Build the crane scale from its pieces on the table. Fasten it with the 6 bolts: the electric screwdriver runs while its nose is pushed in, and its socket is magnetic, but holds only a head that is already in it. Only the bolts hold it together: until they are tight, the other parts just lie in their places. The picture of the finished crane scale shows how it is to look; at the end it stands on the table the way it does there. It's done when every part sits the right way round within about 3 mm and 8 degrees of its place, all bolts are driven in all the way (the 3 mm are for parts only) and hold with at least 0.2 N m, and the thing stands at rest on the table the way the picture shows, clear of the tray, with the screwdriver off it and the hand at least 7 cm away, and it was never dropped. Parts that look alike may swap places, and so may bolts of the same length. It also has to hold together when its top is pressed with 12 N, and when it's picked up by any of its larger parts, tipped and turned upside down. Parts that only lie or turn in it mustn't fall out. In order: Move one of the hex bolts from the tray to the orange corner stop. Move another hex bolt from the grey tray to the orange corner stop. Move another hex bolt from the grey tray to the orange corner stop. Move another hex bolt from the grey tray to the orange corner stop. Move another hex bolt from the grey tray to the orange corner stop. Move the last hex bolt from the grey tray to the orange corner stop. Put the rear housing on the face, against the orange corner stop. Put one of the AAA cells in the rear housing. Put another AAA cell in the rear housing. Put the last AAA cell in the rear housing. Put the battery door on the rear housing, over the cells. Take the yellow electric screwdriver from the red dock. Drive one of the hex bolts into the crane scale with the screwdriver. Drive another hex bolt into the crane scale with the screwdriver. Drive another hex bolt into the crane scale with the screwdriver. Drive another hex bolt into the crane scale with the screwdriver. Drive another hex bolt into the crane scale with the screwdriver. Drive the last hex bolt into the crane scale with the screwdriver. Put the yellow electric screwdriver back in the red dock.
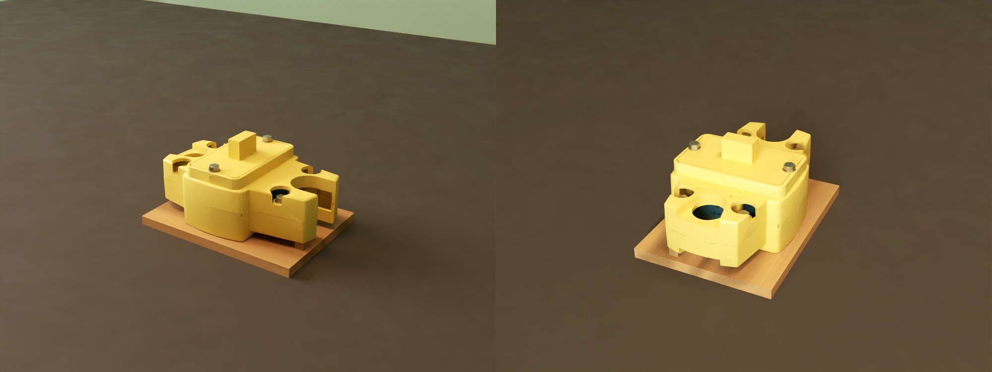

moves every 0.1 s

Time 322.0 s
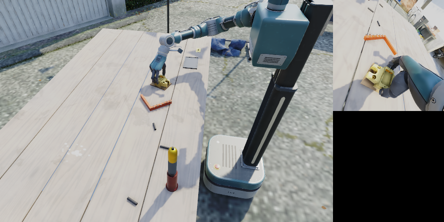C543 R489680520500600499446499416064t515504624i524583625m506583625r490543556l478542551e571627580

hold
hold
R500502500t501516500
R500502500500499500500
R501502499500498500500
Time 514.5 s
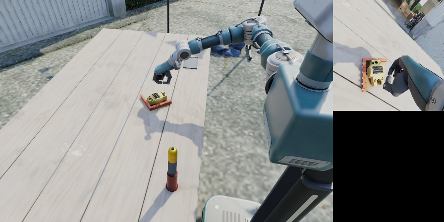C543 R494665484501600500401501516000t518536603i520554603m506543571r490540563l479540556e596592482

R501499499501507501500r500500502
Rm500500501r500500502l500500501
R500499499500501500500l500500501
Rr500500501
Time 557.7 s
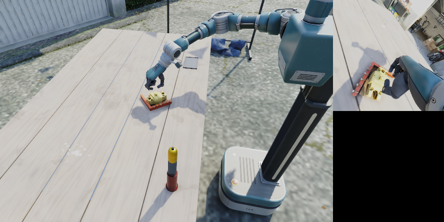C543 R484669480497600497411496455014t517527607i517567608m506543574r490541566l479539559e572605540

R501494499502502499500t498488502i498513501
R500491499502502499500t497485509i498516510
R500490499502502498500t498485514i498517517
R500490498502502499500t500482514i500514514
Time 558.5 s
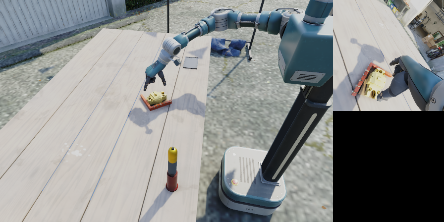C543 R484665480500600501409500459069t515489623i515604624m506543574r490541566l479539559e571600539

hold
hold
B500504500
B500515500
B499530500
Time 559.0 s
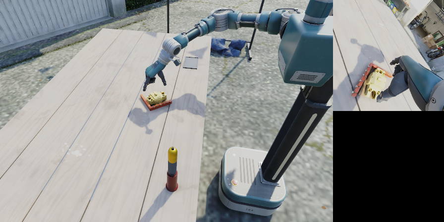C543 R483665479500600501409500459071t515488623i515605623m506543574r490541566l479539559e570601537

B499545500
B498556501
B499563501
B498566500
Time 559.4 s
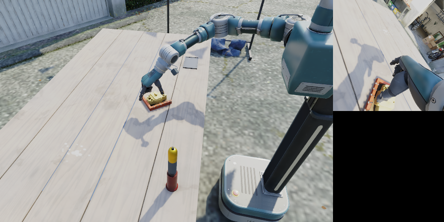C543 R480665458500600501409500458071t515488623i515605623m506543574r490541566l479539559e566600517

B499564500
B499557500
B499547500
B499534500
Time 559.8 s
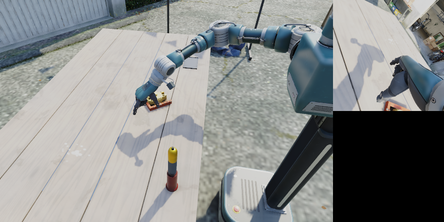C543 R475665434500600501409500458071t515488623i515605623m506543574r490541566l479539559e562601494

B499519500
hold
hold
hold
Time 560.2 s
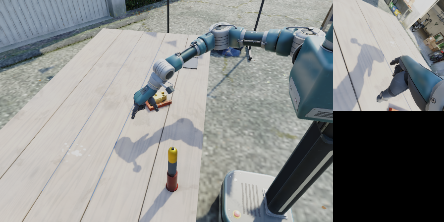C543 R475665430500600501409500458071t515488623i515605623m506543574r490541566l479539559e562601489

hold
hold
hold
hold
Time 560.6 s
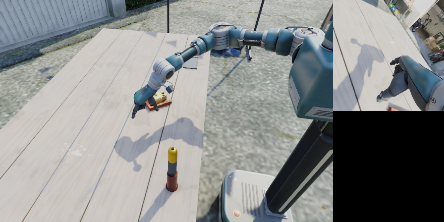C543 R475665430500600501409500458071t515488623i515605623m506543574r490541566l479539559e562601489

hold
hold
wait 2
Ri501501500m500500503
Ri503501500m499503518r499498510l500499503
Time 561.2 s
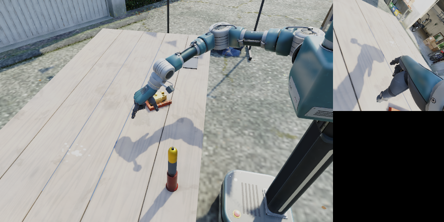C543 R475665430500600501409500458072t515488623i515606623m506543576r490540566l479539560e562601489

Ri505500501m498522541r498507535l501497520
Ri505500501m498544545r497532553l498518544
Rm499554532r497560544l493554543
Rm500542511r498554521l490564522
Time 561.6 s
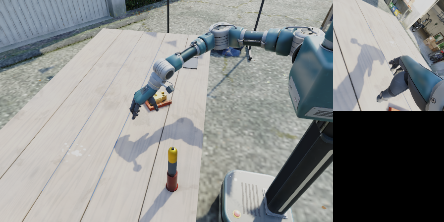C543 R475665430500600501409500458095t515488623i521605624m504591626r487582623l475571610e562601489

Rm500523501r501532503l495544500
Rm500510499r501515498l500517494
Rr500509499l501508496
Rr500506499
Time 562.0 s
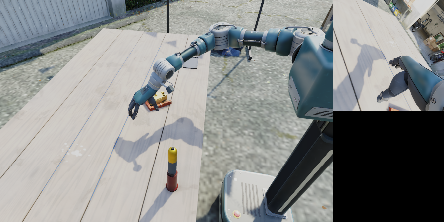C543 R475665430500600501409500458096t515488623i521605625m504606625r487606622l472603603e562601489

R503499496502498501500
R505499493504496501500
R510497488507492502500
R515495483509488503500
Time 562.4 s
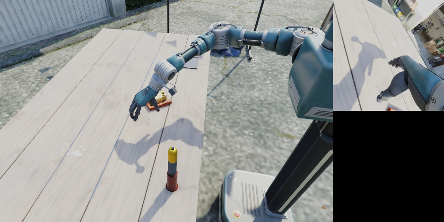C543 R477664427498600507412501452096t515488623i521605625m504606625r488607622l472605602e561600489

R519494479511486504500
R521494477512485505500
R521494477512485505500
R519493477511484506500
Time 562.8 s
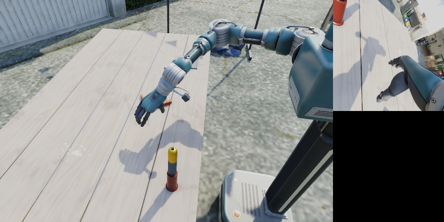C543 R484662419488597522424505435096t515488623i521605625m504606625r488607622l472605602e560597488

R518494479511484506500
R519496479511484507500e496490495
R520496478510485508500
R520496477510485508500
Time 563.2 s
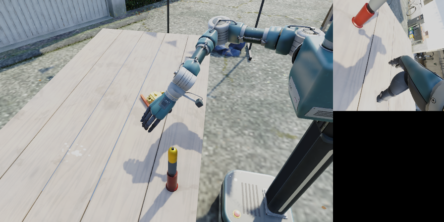C543 R491660411472591531439508421096t515488623i521605625m504606625r488607622l472605602e559593486

R520497479510485509500
R519497481509484509500
R519496481508484510500
R518496480508485510500
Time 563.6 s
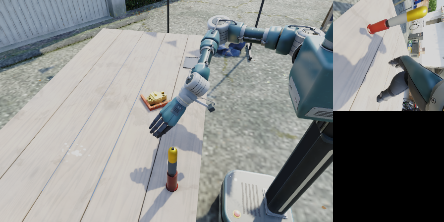C543 R498658404453582533456512411096t515488623i521605625m504606625r488607622l472605602e558592484

R519496480507485511500
R519496480507484511500
R519496481506484511500
R519496481505485512500e498500497
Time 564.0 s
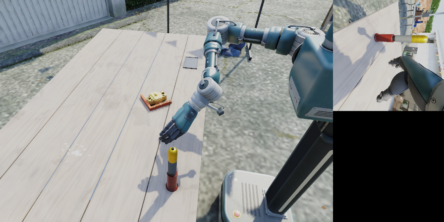C543 R504656396435570528474515404096t515488623i521605625m504606625r488607622l472605602e557592483

R520496482504485512500
R520496482504484512500
R518495482504484512500
R518497482503485513500
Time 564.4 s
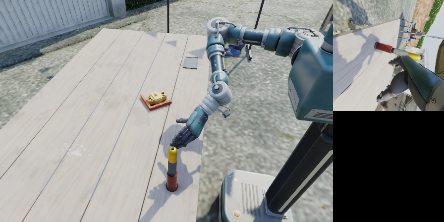C543 R511654389419556516493517402096t515488623i521605625m504606625r488607622l472605602e556593482

R518497482502485513500
R518497481501485513500
R517496481501484513500
R518497481500484513500
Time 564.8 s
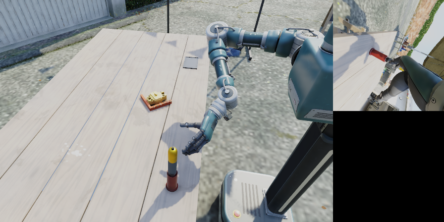C543 R517652381408540498511519402096t515488623i521605625m504606625r488607622l472605602e557598482

R518497482499484513500
R519497483499485513500
R518495483498485513500e506512504
R518495482497485513500
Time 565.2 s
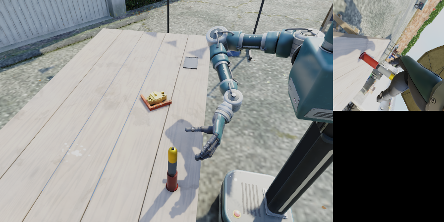C543 R524649373405523477528520406096t515488623i521605625m504606625r488607622l472605602e559604484

R517496482497485512500
R515499484497486510500
R511498488497489508500
R507500493498493505500
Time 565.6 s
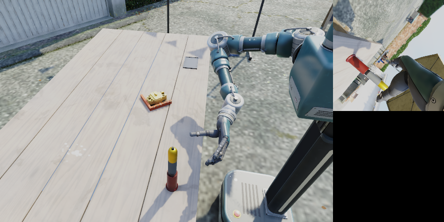C543 R530648367409510460541521411096t515488623i521605625m504606625r488607622l472605602e562610485

R504500496499497503500
hold
hold
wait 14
R500500498
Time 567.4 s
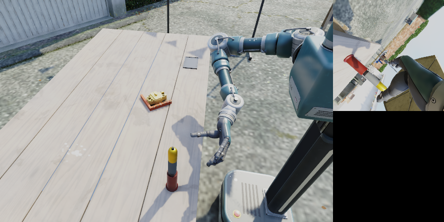C543 R530648367409508459542521411096t515488623i521605625m504606625r488607622l472605602e562612486

R497500497
R491501494
R485501490501500499500
R480501488
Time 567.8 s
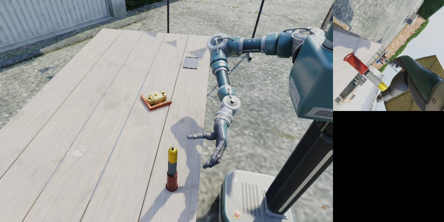C543 R526648364409509459542521412096t515488623i521605625m504606625r488607622l472605602e561612483

R476500488501500498500
R475501489502500498500
R476501489
R477502488501500499500
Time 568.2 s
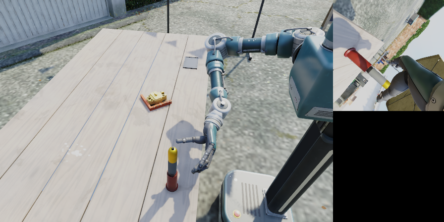C543 R516649360409511459542522412096t515488623i521605625m504606625r488607622l472605602e557609478

R475503488501500499500
R474502487501500499500
R473502487
R474503487
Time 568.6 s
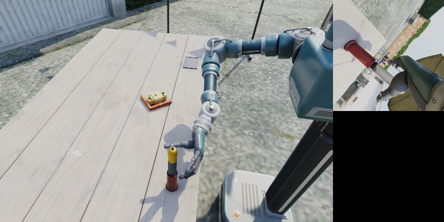C543 R505650355409513459542522412096t515488623i521605625m504606625r488607622l472605602e555609472

R474504488
R474504487
R476503488
R480503490
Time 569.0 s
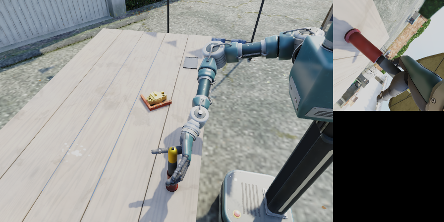C543 R494652351409513459542522412096t515488623i521605625m504606625r488607622l472605602e553612465

R486502493
R492502496
hold
hold
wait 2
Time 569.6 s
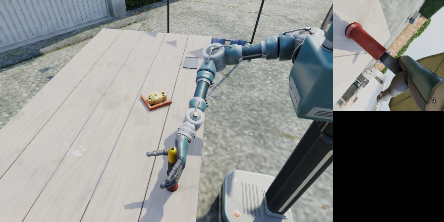C543 R491652349410513459542522412096t515488623i521605625m504606625r488607622l472605602e553613462

hold
R499500499
R497501498
R496501497
R496500496
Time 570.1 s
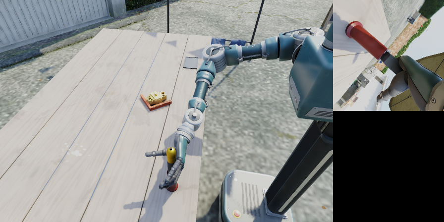C543 R490653349409513459542522412096t515488623i521605625m504606625r488607622l472605602e553614462

R496500496
R496500496
R502499500
hold
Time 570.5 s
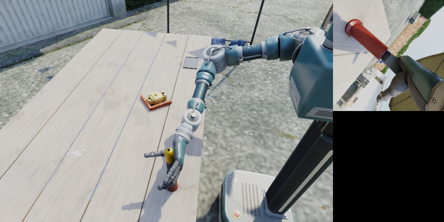C543 R490653348410513459543522412096t515488623i521605625m504606625r488607622l472605602e553614461

R501500500
hold
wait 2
Rm500499500
Ri499501499m500488501r500493501l500499501
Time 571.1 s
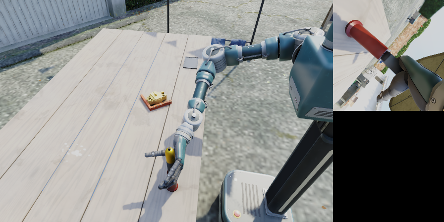C543 R490653349410513459543522412096t515488623i521605625m504606625r488607622l472605602e553614461

Ri497501499m500457488r500466498l501483507
Ri495502499m501442464r501438473l505451501
Rm502456455r502445452l507438474
Rm502480465r501470449l505456453
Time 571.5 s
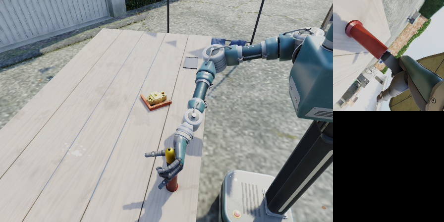C543 R490653349410513459543522412073t515488623i516604624m505548593r489547597l477554603e553614461

Rl501484460
Ri499500500m500498493l500500481
Rm500499495r501500493l501501489
R499499499t500509501i500496501l501501489
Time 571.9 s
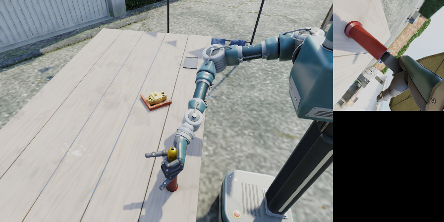C543 R490653348410513459543522412072t515488623i515606624m506543576r490540573l478538570e553614461

Rt500510501i500495501m500500498
Ri500496501
Rt500506500i500493500r500501494
Rt500506500i500493500
Rt500507500i500494500
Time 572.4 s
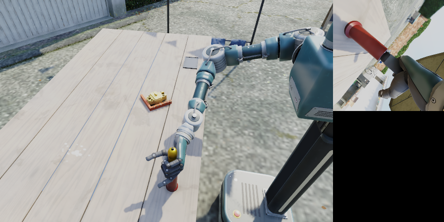C543 R490653348410513459543522412054t515501624i515595625m506543576r490539572l478538570e553614461

Rt500507500i500493500
Rt500507500i500493500
Rt500506500i500493500
Rt500505500i500493500
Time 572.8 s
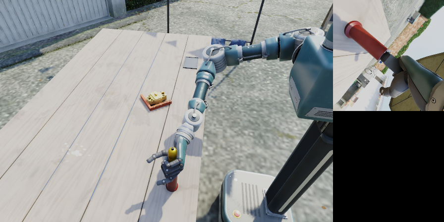C543 R490653348410513459543522412042t515509624i515587625m506543576r490539572l478538570e553614461

Rt500505500i500494500
Ri500494500
Rt500503500i500494500
Rt500503500i500495500
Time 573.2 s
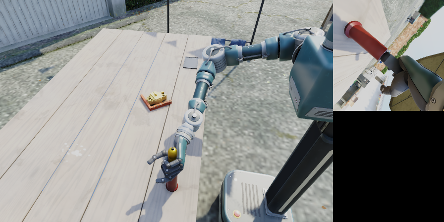C543 R490653348410513459543522412033t515513624i515580625m506543576r490539572l478538570e553614461

Rt500503500i500495500
Rt500504500i500496500
Rt500504500i500496500
Rt500504500i500496500
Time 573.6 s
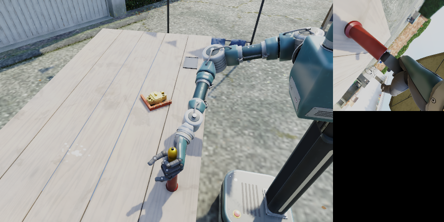C543 R490653348410513459543522412025t515519624i516573625m506543576r490539572l478538570e553614461

Rt500504500i500496500
Rt500504500i500496500
Ri499497500
Rt499503500i499496500
Rt499504500
Ri500496500
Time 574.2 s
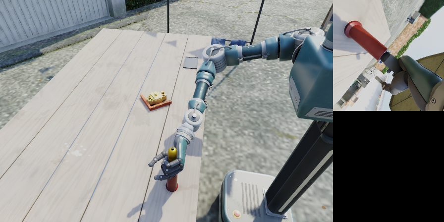C543 R490653348410513459543522412017t515524624i515568625m506543576r490539572l478538570e553614461

Rt500504500i500496500
Rt500504500i500496500
Rt500504500i500496500
Rt500504500i500496500
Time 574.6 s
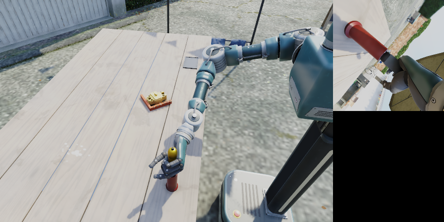C543 R490653348410513459543522412010t515528624i515564625m506543576r490539572l478538570e553614461

Rt500504500i500495500
Rt500504500i500495500
Rt500504500i501495500
Rt500504500i501495500
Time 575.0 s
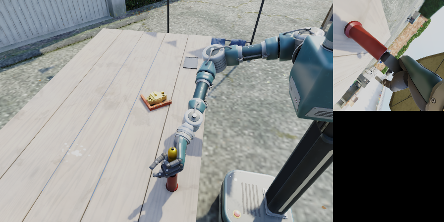C543 R490653348410513459543522412003t515533624i516558626m506543576r490539572l478538570e553614461

Rt500504500
Rt500504500i500501500
Rt500504500
Rt500504500
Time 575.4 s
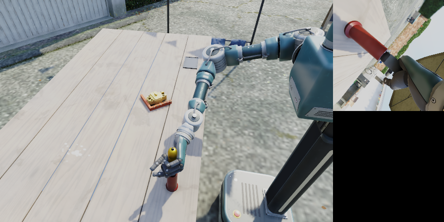C543 R490653348410513459543522412000t515538624i516557626m506543576r490539572l478538570e553614461

Rt500504500
Rt500504500
Rt501505498i501494498m500500498
Rt502515493i503483493m500499497
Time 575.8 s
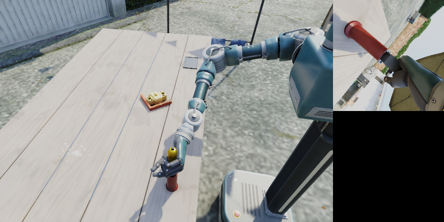C543 R490653348410513459543522412000t515542624i516557625m506543576r490539572l478538570e553614461

Rt503525487i505473486
Rt504528484i506470483m500499497
Rm500499496
Ri506472484
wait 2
R499497500
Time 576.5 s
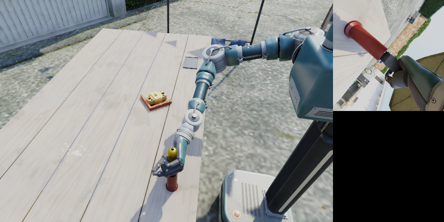C543 R490653348410513459543522412000t514546622i517554624m506542575r490539572l478538570e553614461

R499495500
R500490500
R500487500
R501482500
